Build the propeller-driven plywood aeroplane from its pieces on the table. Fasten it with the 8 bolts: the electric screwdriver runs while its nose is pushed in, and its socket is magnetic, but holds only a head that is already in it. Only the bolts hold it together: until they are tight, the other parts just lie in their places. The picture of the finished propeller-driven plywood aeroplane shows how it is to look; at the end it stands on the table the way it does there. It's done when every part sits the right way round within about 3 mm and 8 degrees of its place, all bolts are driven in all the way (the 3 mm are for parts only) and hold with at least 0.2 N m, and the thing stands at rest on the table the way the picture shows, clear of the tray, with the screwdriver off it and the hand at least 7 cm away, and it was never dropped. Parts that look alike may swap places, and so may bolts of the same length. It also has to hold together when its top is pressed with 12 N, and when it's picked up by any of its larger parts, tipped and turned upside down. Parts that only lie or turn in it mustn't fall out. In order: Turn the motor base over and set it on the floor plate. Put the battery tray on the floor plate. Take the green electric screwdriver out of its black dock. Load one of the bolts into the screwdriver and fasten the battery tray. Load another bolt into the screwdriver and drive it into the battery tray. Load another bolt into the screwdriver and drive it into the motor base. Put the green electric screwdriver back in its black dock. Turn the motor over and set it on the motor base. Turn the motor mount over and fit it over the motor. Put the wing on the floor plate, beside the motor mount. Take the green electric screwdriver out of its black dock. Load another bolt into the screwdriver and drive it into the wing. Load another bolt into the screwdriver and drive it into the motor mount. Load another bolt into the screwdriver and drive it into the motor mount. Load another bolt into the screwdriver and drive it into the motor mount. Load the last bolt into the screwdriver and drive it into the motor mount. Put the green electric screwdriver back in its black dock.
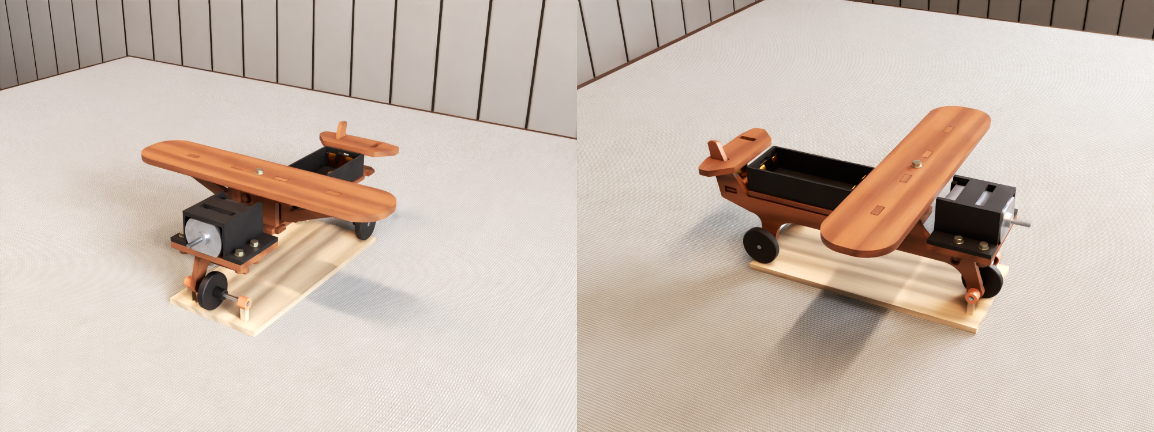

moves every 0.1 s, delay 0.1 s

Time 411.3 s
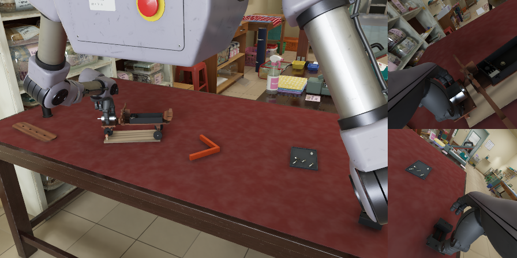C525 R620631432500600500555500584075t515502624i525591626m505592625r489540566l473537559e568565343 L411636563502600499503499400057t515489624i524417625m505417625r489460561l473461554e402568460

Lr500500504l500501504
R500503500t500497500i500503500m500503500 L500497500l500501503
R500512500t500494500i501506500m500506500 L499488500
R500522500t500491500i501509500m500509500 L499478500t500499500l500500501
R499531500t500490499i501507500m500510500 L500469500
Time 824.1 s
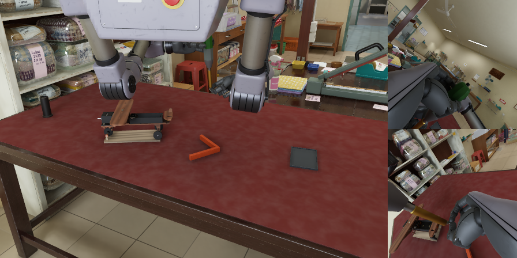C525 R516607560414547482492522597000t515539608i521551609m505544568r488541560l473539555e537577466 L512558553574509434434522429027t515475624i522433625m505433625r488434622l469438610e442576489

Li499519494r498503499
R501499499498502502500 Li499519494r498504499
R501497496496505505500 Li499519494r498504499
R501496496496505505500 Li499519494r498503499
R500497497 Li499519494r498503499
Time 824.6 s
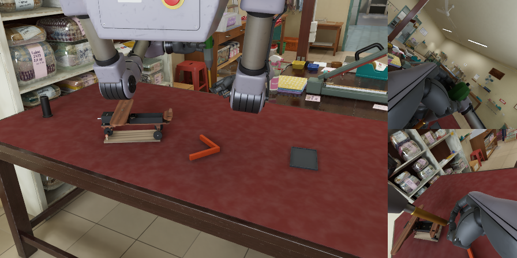C525 R516606559412544484494524597000t516539608i521551609m505544568r488541560l473539555e537577465 L512557553574509434434522429027t515475624i522433625m505433625r488434622l469438610e442576489

R501497500 Li499519494r498503499
R502497500 Li499519494r498503499
R503498501500500502500 Li499519494r498503499
R503499501499500504500 Li499519494r498503500
R502500501498499508500 Li499519494r498503500
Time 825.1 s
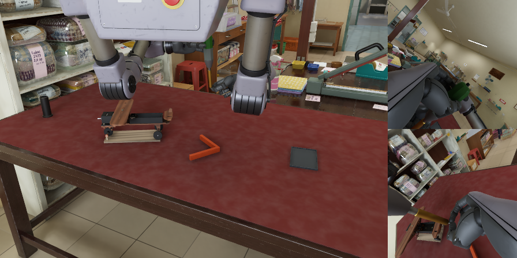C525 R517605559410541485496526597000t516539608i521551609m505544568r488541560l473539555e538577464 L512557553574509434434522429027t515475624i522433625m505433625r487434622l469438610e442576489

R499501500496498513500 Lt505467488i499519494r498503499
R498501500495498517500 Li499519494r498504499
R498501500495498517500 Li499519494r498504499
R498501500496498515500t501503499 Li499519494r498503499
R498500499498499511500 Li499519494r498503499
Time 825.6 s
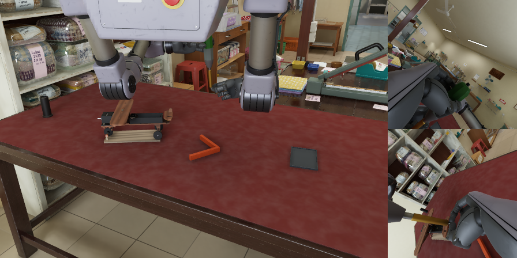C525 R516604558403516480485531594000t516539608i521551609m505544568r488541560l473539555e546576467 L512557553574509434434522429027t516475624i522433625m505433625r488434622l469438610e442576489

R499499500499500506500 Li499519494r498503499
R499500500 Li499519494r498503499
Li499519494r498503499
R500500500 Li499519494r498503500
Li499519494r498503500
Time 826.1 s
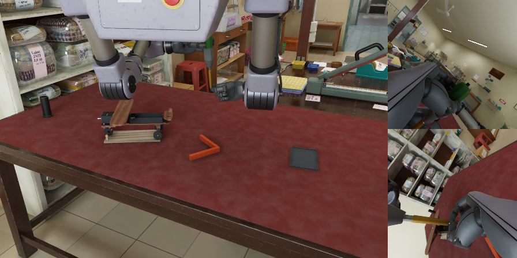C525 R515604558403508479483531594000t516539608i521551609m505544568r488541560l473539555e547576468 L512557553574509434434522429027t516475624i522433625m505433625r487433622l469438610e442576489

Li499519494r498503499
Li499519494r498504499
Li499519494r498504499
Li499519494r498503499
R500501500 Li499519494r498503499
R500502501 Li499519494r498503499
Li499519494r498503499
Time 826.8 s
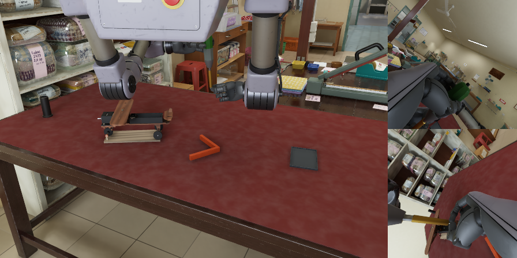C525 R515604558403508479483531594000t516539608i521551609m505544568r488541560l473539555e547576468 L512558553574509434434522429027t515475624i522433625m505433625r487434622l469438610e442576489

R500501500 Li499519494r498503499
Li499519494r498503500
Li499519494r498503500
Li499519494r498503499
Li499519494r498504499
Li499519494r498504499
Li499519494r498503499
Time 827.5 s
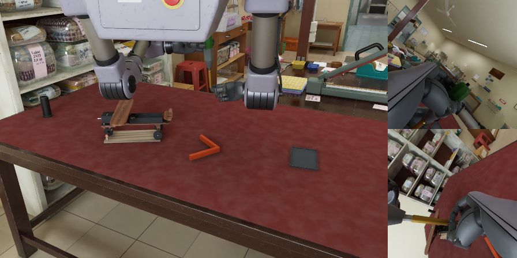C525 R515604558403508479483531594000t516539608i521551609m505544568r488541560l473539555e547576468 L512558553574509434434522429027t515475624i522433625m505433625r487433622l469438610e442576489

Li499519494r498503499
Li499519494r498503499
Li499519494r498503500
Li499519494r498503500
Li499519494r498503499
Li499519494r498504499
Li499519494r498504499
Li499519494r498503499
Li499519494r498503499
Li499519494r498503499
Li499519494r498503499
Li499519494r498503499
Li499519494r498503500
Li499519494r498503500
Li499519494r498503499
Li499519494r498504499
Li499519494r498504499
Li499519494r498503499
Li499519494r498503499
Li499519494r498503499
Li499519494r498503499
Li499519494r498503499
Li499519494r498503500
Li499519494r498503500
Li499519494r498503499
Li499519494r498504499
Rt500503500 Li499519494r498504499
Li499519494r498503499
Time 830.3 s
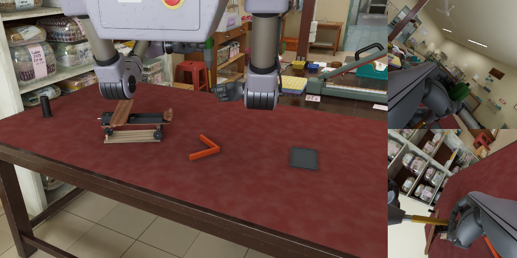C525 R515604558403508479483531594000t516539608i521551609m505544568r488541560l473539555e547576468 L512558553574509434434522429027t515475624i522433625m505433625r488434622l469438610e442576489

Li499519494r498503499
Li499519494r498503499
Li499519494r498503499
Li499519494r498503499
Li499519494r498503500
Li499519494r498503500
Lt506467488i499519494r498503499
Li499519494r498504499
Li499519494r498504499
Li499519494r498503499
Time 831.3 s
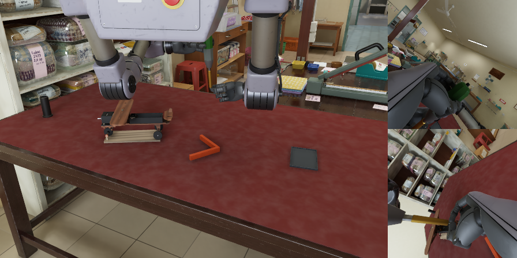C525 R515604558403508479483531594000t516539608i521551609m505544568r488541560l473539555e547576468 L512558553574509434434522429027t516475624i522433625m505433625r488434622l469438610e442576489

Rt501503499 Li499519494r498503499
Lt505467488i499519494r498503499
Li499519494r498503500
Li499519494r498503500
Li499519494r498503499
Li499519494r498504499
Li499519494r498504499
Li499519494r498503499
Li499519494r498503499
Li499519494r498503499
Li499519494r498503499
R500501500t500501499i500498498 Li499519494r498503499
Rt499500500i500499500 Li499519494r498503499
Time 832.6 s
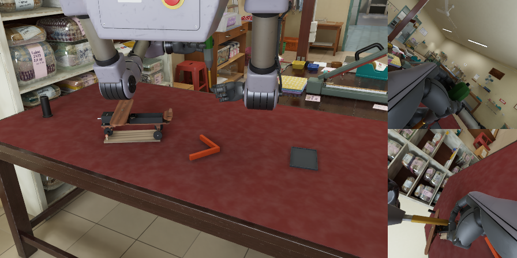C525 R515604558403508479483531594000t516539608i521551609m505544568r488541560l473539555e547576468 L512558553574509434434522429027t516475624i522433625m505433625r488434622l469438610e442576489

Rt500499500i500501500 Li499519494r498503500
Ri500501500 Li499519494r498503500
Rt501499500i500502500 Li499519494r498503499
Rt500498500i500502500 Li499519494r498504499
Rt500495500i500505500 Li499519494r498503499
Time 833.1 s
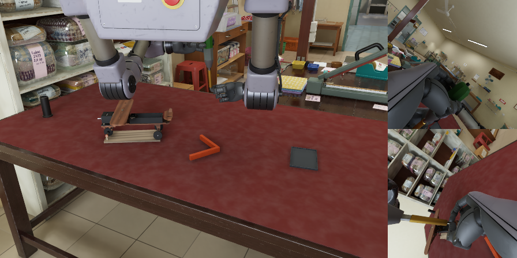C525 R515605558403508479483531594000t516537608i521553610m505544568r488541560l473539555e547576468 L512557553574509434434522429027t516475624i522433625m505433625r488434622l469438610e442576489

Rt500494500i501507500m500500503r500499503l500499502 Li499519494r498503500
Rt500496500m500500504r500499504l500499503 Li499519494r498502500
Rt500499500m500500504r500499504l500499503 Li499519494r498503499
Rm500500503r500500503l500500502 Lt504467488i499519494r498504499
Rl500500502 Li499519494r498503499
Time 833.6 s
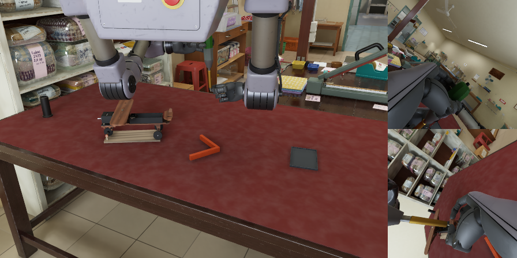C525 R515605558403508479483531594005t516532608i522560610m505544572r489540564l473538558e547576468 L512557553574509434434522429027t516475624i522432626m505433625r488434622l469438610e442576489

R504503502 L499497500i499519494r498503499
R510508504 L498494499i499519494r498503499
R521510506500500499500 L491494499500499500500i499519494r498503499
R532508506501500497500 L481498499499498500500i499519494r498502500
R537502501501501492500 L467505499498498501500i499519494r498503500
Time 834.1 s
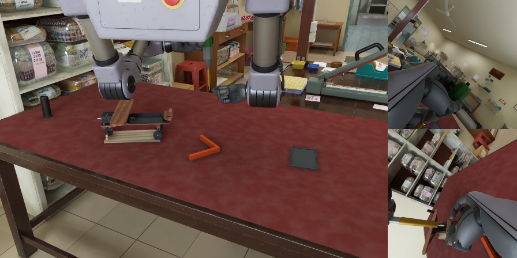C525 R519607560403509479483531594005t516532608i522560610m505544574r489540566l473538560e550574470 L510556552575509434434522428027t516475624i522433625m505433625r488434622l469438610e441576489

R538496493502501485500 L454510499498497501500i499519494r498503499
R536493486503501477500 L446512499498496501500t504467488i499519494r498504499
R538490482505502470500 L444513499498496500500i499519494r498504499
R539488481505502468500 L446512500497496500500i499519494r498503499
R540487480505502467500 L448512501497496500500i499519494r498503499
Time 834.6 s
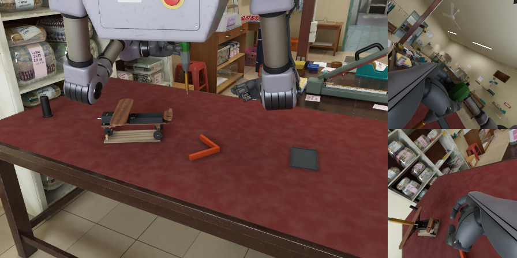C525 R539607556410539482494530595005t516532608i522560610m505544574r489540566l473538560e559575463 L488561552578508438438519424027t516475624i522433626m505433625r488434622l469438610e414576485

R537487480505501467500 L448511501498496501500i499519494r498503499
R537486479505501466500 L446511502498496501500i499519494r498503499
R535487479505501466500 L446511501497496501500i499519494r498503499
R536489479505502466500 L446511500497496500500i499519494r498503500
R535491479505502467500 L446511499497496500500t504467488i499519494r498503500
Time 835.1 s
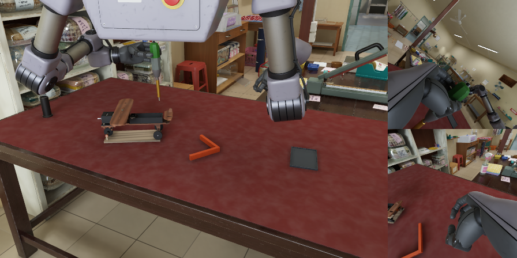C525 R562601545452587492514516598005t516532608i522560610m505544574r489540566l473538560e559578449 L458567552583507445445514418027t516475624i522433626m505433625r488434622l469438610e379562481

R534492479504502468500 L446512500498496501500i499519494r498503499
R529493483504501472500 L447512501498497501500i499519494r498504499
R522494487503501478500 L446512501497497501500i499519494r498504499
R513497492501501486500 L447512501497496500500i499519494r498503499
R506499497500500493500 L447511501498496500500i499519494r498503499
